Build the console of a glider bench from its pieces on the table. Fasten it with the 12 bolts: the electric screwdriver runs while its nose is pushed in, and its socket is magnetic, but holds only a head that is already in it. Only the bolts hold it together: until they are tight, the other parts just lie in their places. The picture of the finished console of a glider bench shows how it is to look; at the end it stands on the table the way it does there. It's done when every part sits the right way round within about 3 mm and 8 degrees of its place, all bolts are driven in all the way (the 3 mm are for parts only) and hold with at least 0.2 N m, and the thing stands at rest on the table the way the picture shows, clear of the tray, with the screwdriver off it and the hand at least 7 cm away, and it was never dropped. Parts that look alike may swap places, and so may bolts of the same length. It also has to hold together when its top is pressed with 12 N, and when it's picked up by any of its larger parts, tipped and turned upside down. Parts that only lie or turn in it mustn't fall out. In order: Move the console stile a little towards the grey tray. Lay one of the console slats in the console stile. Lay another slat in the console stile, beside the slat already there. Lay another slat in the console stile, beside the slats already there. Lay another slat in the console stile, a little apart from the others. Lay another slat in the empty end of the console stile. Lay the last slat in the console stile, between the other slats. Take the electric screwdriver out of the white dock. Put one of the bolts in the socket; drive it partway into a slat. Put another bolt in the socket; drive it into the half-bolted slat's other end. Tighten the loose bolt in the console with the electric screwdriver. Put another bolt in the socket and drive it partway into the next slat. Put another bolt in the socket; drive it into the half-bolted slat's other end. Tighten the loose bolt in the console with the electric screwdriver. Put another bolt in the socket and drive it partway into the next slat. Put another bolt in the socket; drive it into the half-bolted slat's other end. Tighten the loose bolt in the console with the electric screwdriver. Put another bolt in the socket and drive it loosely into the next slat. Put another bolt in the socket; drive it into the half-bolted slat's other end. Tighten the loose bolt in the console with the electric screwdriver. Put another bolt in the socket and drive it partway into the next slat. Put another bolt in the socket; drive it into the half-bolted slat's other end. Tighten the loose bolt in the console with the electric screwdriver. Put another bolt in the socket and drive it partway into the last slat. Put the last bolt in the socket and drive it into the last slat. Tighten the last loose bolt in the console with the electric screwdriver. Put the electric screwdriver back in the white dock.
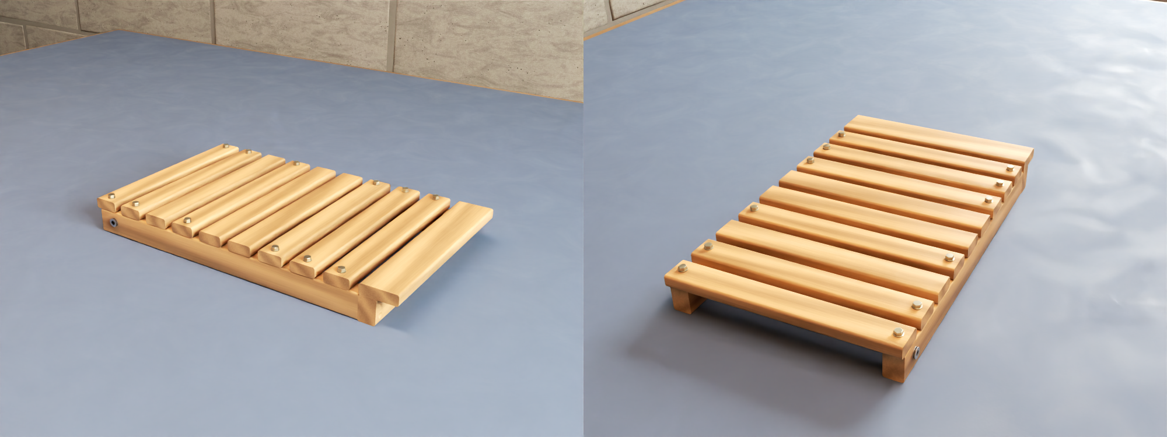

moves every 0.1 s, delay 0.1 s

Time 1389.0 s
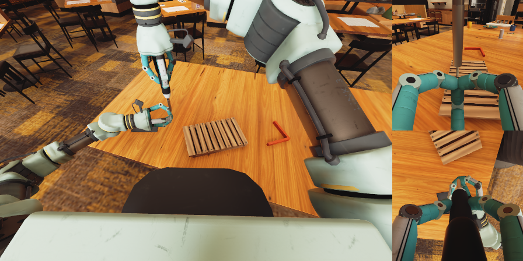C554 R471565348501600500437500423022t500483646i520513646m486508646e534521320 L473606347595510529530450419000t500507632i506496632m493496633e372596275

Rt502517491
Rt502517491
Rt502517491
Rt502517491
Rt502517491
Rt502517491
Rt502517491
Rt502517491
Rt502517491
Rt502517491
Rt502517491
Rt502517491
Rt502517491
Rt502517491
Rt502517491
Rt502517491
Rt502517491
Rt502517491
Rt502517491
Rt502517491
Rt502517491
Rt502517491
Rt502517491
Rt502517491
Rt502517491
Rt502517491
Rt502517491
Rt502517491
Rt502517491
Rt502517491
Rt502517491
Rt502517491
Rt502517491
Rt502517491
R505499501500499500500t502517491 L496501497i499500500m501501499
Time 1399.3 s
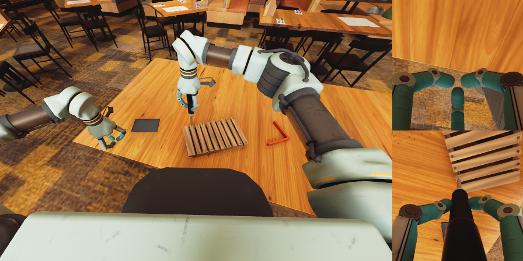C555 R491608364500600500448500414022t500483646i520513646m486508646e552550328 L405632330500600500589500545011t500514632i512493632m488493632e361564276

R501502499t502517491
Rt502517491
Rt502517491
Rt502517491
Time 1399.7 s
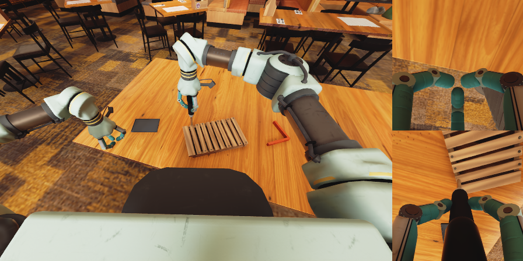C555 R491609364500600500448500414022t500483646i520513646m486508646e552550328 L405632330500600500589500545011t500514632i512493632m488493632e361564276

Rt502517491
Rt502517491
Rt502517491
Rt502517491
Rt502517491
Rt502517491
Rt502517491
Rt502517491
Rt502517491
Rt502517491
Rt502517491
Rt502517491
R501498499t502517491
Rt502517491
R501500499t502517491
Rt502517491
R501501498t502517491
R501501498t502517491
Rt502517491
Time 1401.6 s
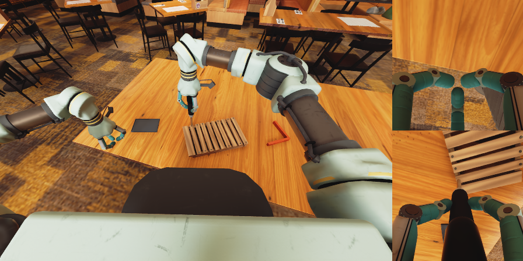C555 R491609364500600500448500414022t500483646i520513646m486508646e552551328 L405632330500600500589500545011t500514632i512493632m488493632e361564276

Rt502517491
Rt502517491
Rt502517491
Rt502517491
Rt502517491
Rt502517491
Rt502517491
Rt502517491
Rt502517491
Rt502517491
Rt502517491
Rt502517491
Rt502517491
Rt502517491
R502499499t502517491
Rt502517491i473483482
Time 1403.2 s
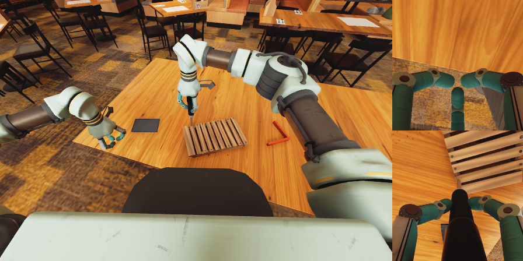C554 R491610364500600500448500414022t500483646i520513646m486508646e552551328 L405632331500600500589500545011t500514632i512493632m488493632e361564276

R503500500t502517491
R503500500t502517491
R504500501t502517491
Rt502517491
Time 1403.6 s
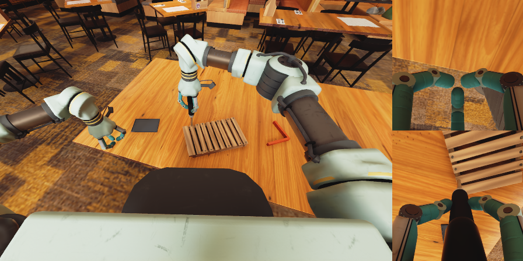C554 R492610365500600500448500414022t500484646i520513646m486508646e553551328 L405632331500600500589500545011t500514632i512493632m488493632e361564276

Rt502517491
Rt502517491m523492487
Rt502517491
Rt502517491
Rt502517491
Rt502517491
Rt502517491
Rt502517491
Rt502517491
Rt502517491
Rt502517491
Rt502517491
Rt502517491
Rt502517491
Rt502517491
R500499498t502517491
R500500498t502517491
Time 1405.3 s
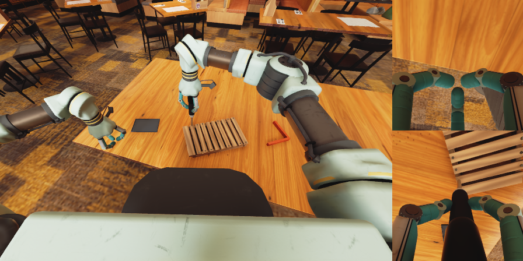C554 R492610365499600500448500414022t500484646i520513646m486508646e553551328 L405632331500600500589500545011t500514632i512493632m488493632e361564276

R499502498t502517491
R500503498t502517491
R501503498t502517491
R501503497t502517491
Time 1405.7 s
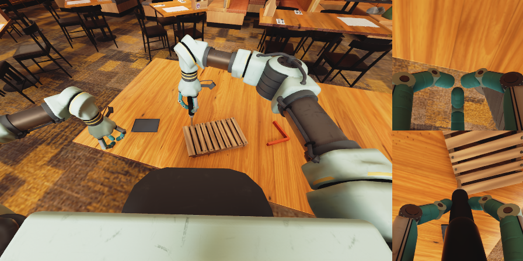C554 R492610365500600500448500414022t500484646i520513646m486508646e552552328 L405632331500600500589500545011t500514632i512493632m488493632e361564276

Rt502517491
Rt502517491
Rt502517491
R501503498t502517491
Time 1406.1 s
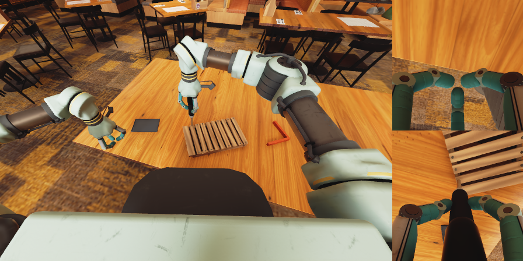C554 R491611365500600500448500414022t500483646i520513646m486508646e552552328 L405632331500600500589500545011t500514632i512493632m488493632e361564276

Rt502517491
Rt502517491e496508500
R501503498t502517491 Le501498503
Rt502517491
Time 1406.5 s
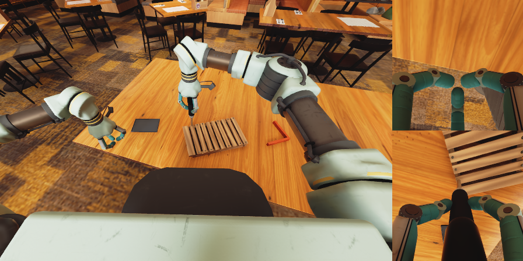C554 R491610365500600500448500414022t500483646i520513646m486508646e552551328 L405631331500600500589500545011t500514632i512493632m488493632e361563276

Rt502517491
Rt502517491
R501503498t502517491
Rt502517491
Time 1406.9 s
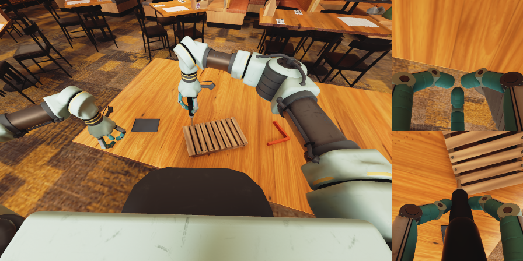C554 R491611365500600501448500414022t500483646i521513646m486508646e552552328 L405632331500600500589500545011t500514632i512493632m488493632e361563276

Rt502517491
Rt502517491
Rt502517491
Rt502517491
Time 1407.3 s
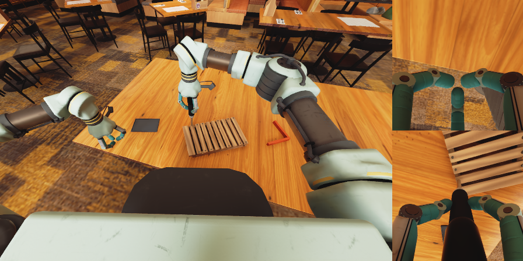C554 R491611365500600501448500414022t500483646i521513646m486508646e552552328 L405632331500600500589500545011t500514632i512493632m488493632e361563276

Rt502517491
R501502498t502517491
Rt502517491
Rt502517491
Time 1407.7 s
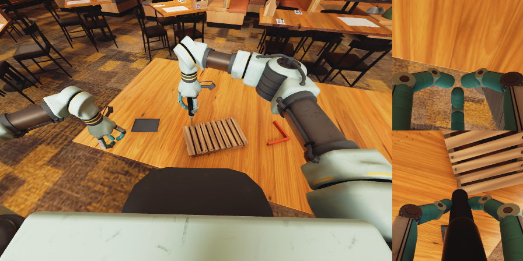C554 R491611365500600501448500414022t500483646i521513646m486508646e552552328 L405632331500600500589500545011t500514632i512493632m488493632e361563276

Rt502517491
Rt502517491
R501504498t502517491
R501507498t502517491
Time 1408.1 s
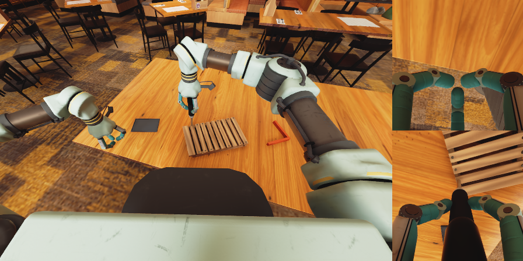C554 R491611365500600501448500414022t500483646i521513646m486508646e552552328 L405632331500600500589500545011t500514632i512493632m488493632e361563276

R501511498t502517491
R501514497t502517491
R501518497t502517491
R502522497t500519489i475485485m525486482
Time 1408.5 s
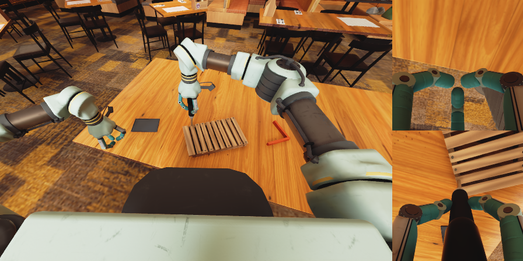C554 R491612365500600501448501414022t500484646i521513646m487508646e552553329 L405632331500600500589500545011t500514632i512493632m488493632e361563277

R502524498
Rm524486483
hold
hold
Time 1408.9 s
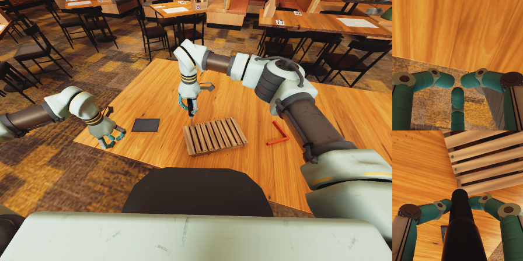C554 R491612366500600502448501414021t500483645i521513645m487507645e552554330 L405632332500600500589500545011t500514632i512493632m488493632e361563278

hold
hold
hold
R503523497
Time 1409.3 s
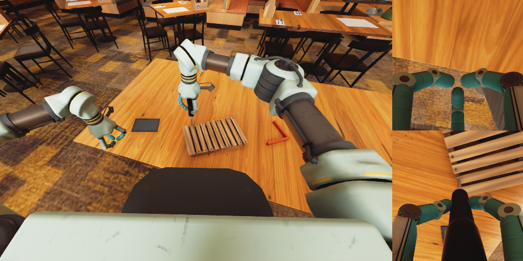C554 R491612366500600501448501414021t500484645i521513645m487507645e552554330 L405632332500600500589500545011t500514632i512493632m488493632e361563278

R503524497
R503525497
hold
hold
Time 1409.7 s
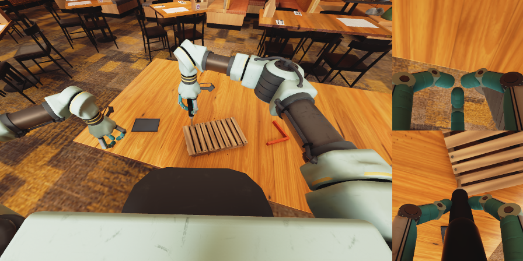C554 R491613366500600501448501414021t500483645i521512645m487507645e552554330 L405632332500600500589500545011t500514632i512493632m488493632e361563278

hold
hold
hold
hold
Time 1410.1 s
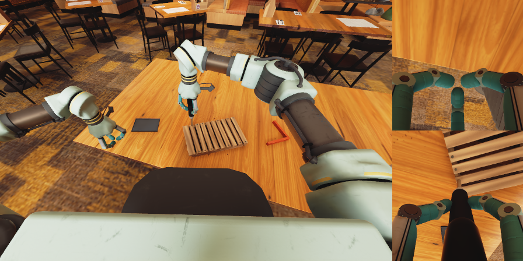C554 R491613366500600502449501414022t500483645i523511645m488508645e552554330 L405632332500600500589500545011t500514632i512493632m488493632e361563278

R504524497
hold
hold
hold
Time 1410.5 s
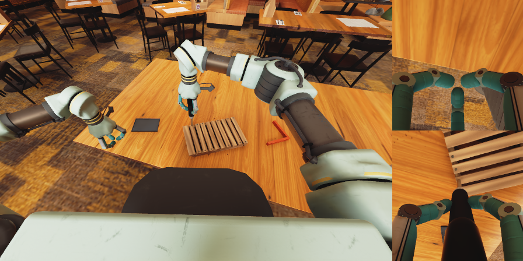C554 R491613366499600502448501414021t500483645i522512645m487507645e552554330 L405632332500600500589500545011t500514632i512493632m488493632e361563278

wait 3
R503516497
R503504498
R504498498
R505495497499500501500
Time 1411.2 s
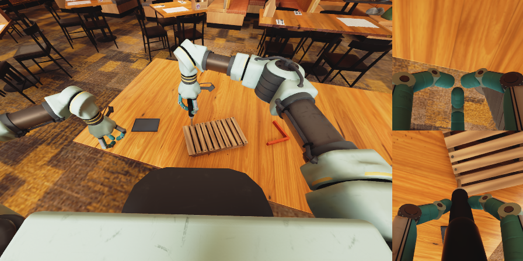C554 R491612365500600501448501414022t500483645i522512646m487507646e552553328 L405632331500600500589500545011t500514632i512493632m488493632e362563277

R510495494501500505500
R518496490504500511500i474485485
R525500488507500516500e558529493
R529502486508501520500
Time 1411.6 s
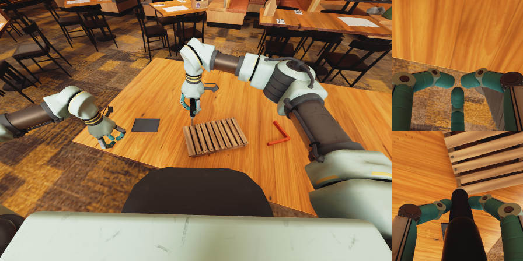C554 R495611363489599505449499414022t500483646i521512646m487507646e565556327 L405631331500600500589500545011t500514632i512493632m488493632e362563276

R530504487508501521500
R530506488508500522500
R526505489507500519500i475484485
R522502490506500515500
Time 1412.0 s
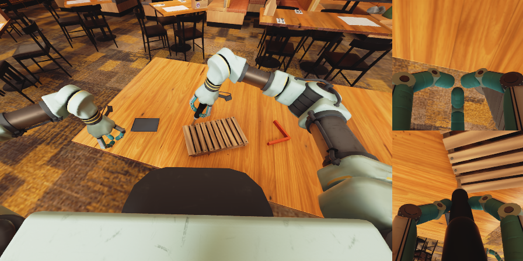C554 R504612359463592515450494414022t500483646i521513646m487507646e586569320 L405630331500600500589500545011t500514632i512493632m488493632e361562276

R514494493503500507500
R506484496500500500500
R495476501497500492500m524487483
R485471504494500485500
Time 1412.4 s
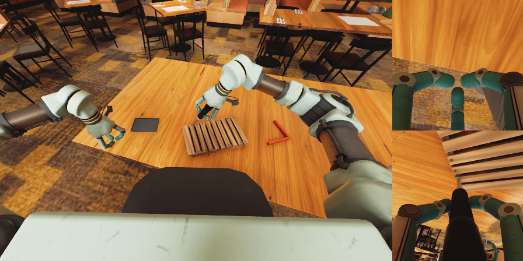C554 R505608359464592515449494414022t500483646i522512646m487507646e590569318 L405630331500600500589500545011t500514632i512493632m488493632e360562276

R477472507492500480500
R472473509491500478500
R469479511490500478500
R467484513491500478500
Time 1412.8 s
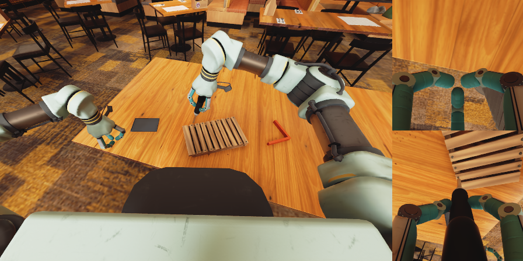C555 R498601361485599506449497414022t500483646i522512646m487507646e570552326 L405631330500600500589500545011t500514632i512493632m488493632e361562276

R474489511493500482500m524488483
R484493506
hold
hold
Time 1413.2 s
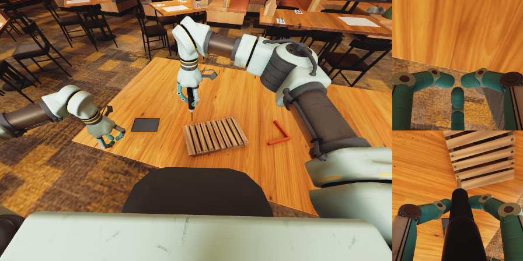C555 R492599364500600500449500414022t500483646i522512646m487507646e552544327 L405631330500600500589500545011t500514632i512493632m488493632e362562276

hold
hold
hold
hold
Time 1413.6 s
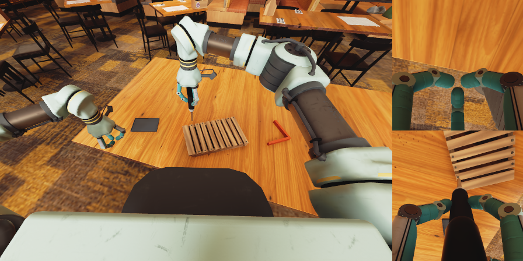C555 R491599364500600500449500414022t500483646i522512646m487507646e552544327 L405631330500600500589500545011t500514632i512493632m488493632e361562276

hold
hold
hold
hold
hold
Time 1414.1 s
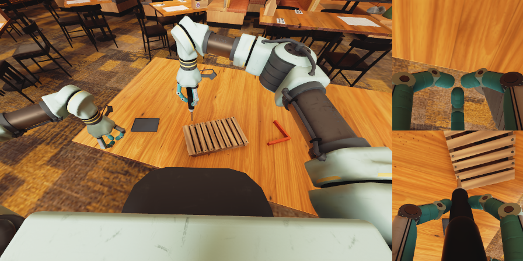C555 R491599364500600500449500414022t500483646i522512646m487507646e552544327 L405631330500600500589500545011t500514632i512493632m488493632e361562276

hold
hold
hold
hold
Rm525488483
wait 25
R502497498
R504493489t500519490
R508488477
R512488460
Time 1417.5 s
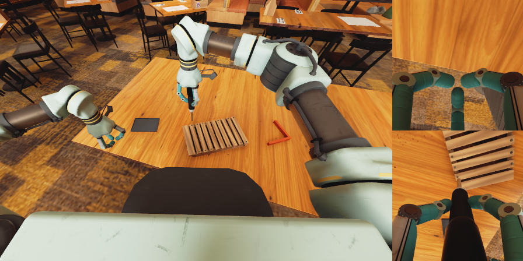C555 R493598360500600500449500414022t500483646i522512646m487507646e554544327 L405631330500600500589500545011t500514632i512493632m488493632e361562276

R516492445
R517496436
R518498433
R516498432499501500500
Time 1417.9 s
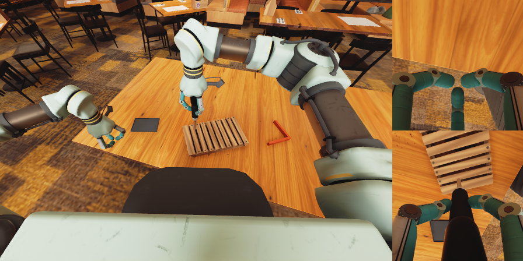C554 R497597343500600501449501414022t500483646i522512646m487507646e565544327 L405631330500600500589500545011t500514632i512493632m488493632e361562276

R513498433
R508505448
R505513467
R502517485
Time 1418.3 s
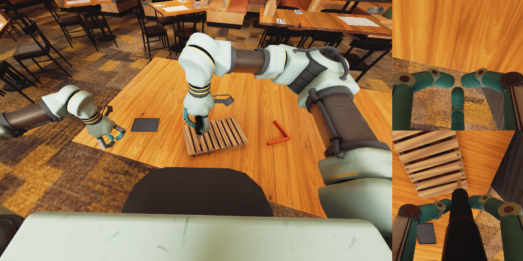C554 R500598325500600501448500415022t500483646i522512646m487507646e570548326 L405631331500600500589500545011t500514632i512493632m488493632e361563276

R501515494
R501509497
Rm525489483
hold
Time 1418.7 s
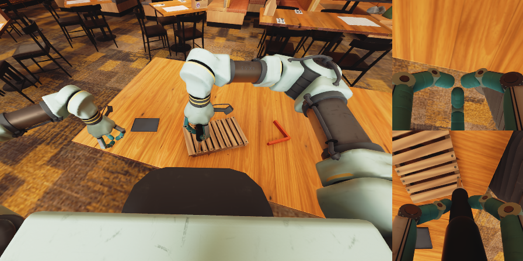C554 R500603324500600500448500415022t500483646i522512646m487507646e570551326 L405631331500600500589500545011t500514632i512493632m488493632e361563276

R501498499
hold
Ri473484484
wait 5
Rm524488483
hold
hold
hold
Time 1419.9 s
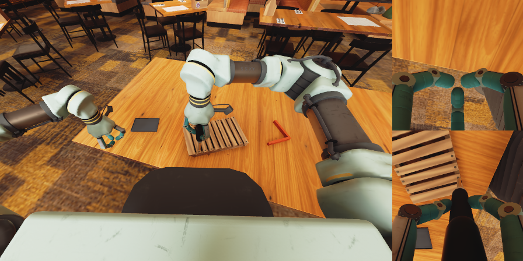C554 R500603324500600500448500415022t500483646i522512646m487507646e570551326 L405631331500600500589500545011t500514632i512493632m488493632e361563276

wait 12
Ri473485484
hold
R501499499
R501503500
R501507502
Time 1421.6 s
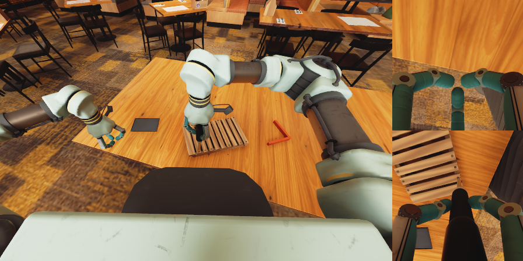C554 R500604324500600500448500415022t500483646i522512646m487507646e570551326 L405631331500600500589500545011t500514632i512493632m488493632e361562276

R501509502
R501509502
R501506500
R501504499
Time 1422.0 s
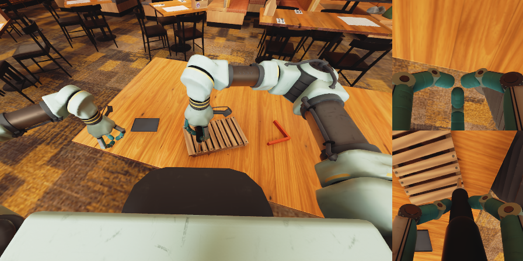C554 R500607325500600500448500415022t500483646i522512646m487507646e570554326 L405631331500600500589500545011t500514632i512493632m488493632e361563276

Ri474484484e500507500
hold
hold
hold
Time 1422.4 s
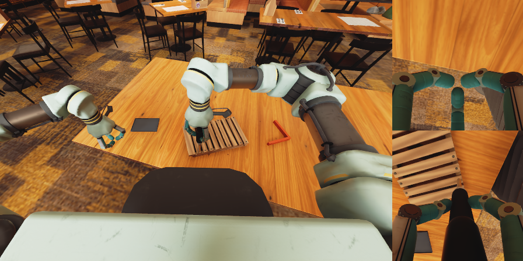C554 R500608325500600500448500415022t500483646i522512646m487507646e570555326 L405631331500600500589500545011t500514632i512493632m488493632e361563276

hold
hold
Rm525489483
hold
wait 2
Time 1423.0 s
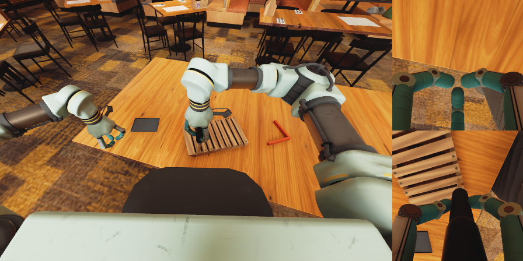C554 R500608325500600500448500415022t500483646i522512646m487507646e570555326 L405631331500600500589500545011t500514632i512493632m488493632e361563276

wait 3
Ri473485484
hold
R500499499
R500500498i473484484
hold
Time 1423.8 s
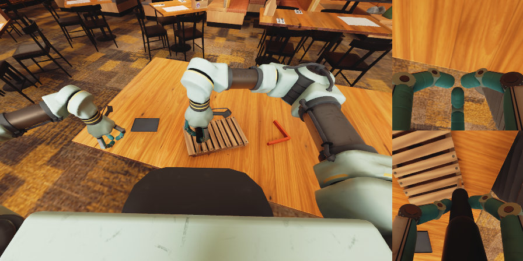C554 R500608325500600500448500415022t500483646i522512646m487507646e570556326 L405631331500600500589500545011t500514632i512493632m488493632e361563276

R501500498
R501501498
R501502498
R501502499
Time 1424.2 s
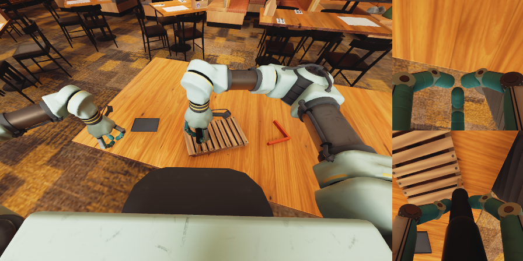C554 R500609325500600500448500415022t500483646i522512646m488507646e570556326 L405631331500600500589500545011t500514632i512493632m488493632e361562276

R501503499
R502504499m524489484
R502505499
R501503499
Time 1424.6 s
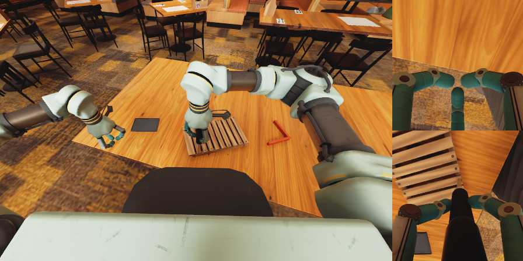C554 R500610325500600500448500415022t500483646i522512646m487507646e570557326 L405631331500600500589500545011t500514632i512493632m488493632e361563276

Rt501519490
Rt501519490
Rt501519490
Rt501519490
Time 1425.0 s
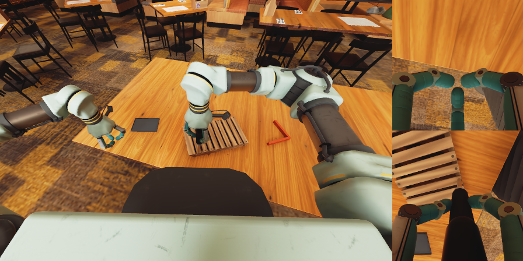C554 R500610325500600500448500415022t500483646i522512646m488507646e570557326 L405631331500600500589500545011t500514632i512493632m488493632e361563276

Rt501519490
Rt501519490m524488484
Rt501519490
Rt501519490
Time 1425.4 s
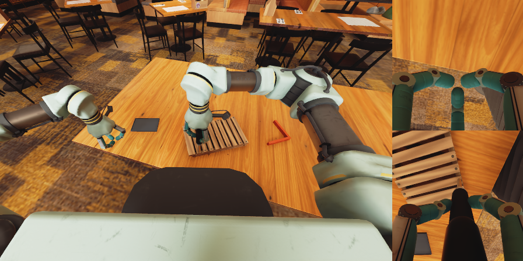C554 R500610325500600500448500415021t500483646i522512646m488507646e570557326 L405631331500600500589500545011t500514632i512493632m488493632e361563276

Rt501519490
Rt501519490i473485485
Rt501519490
Rt501519490i473485484
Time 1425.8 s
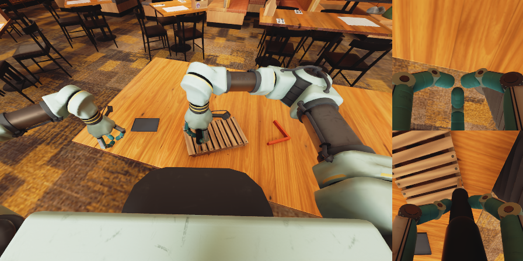C554 R500610325500600500448500415021t500483646i522512646m488507646e570557326 L405631331500600500589500545011t500514632i512493632m488493632e361563276

R501505498t501519490
R501509498t501519490
R501512498t501519490
R502514498t501519490
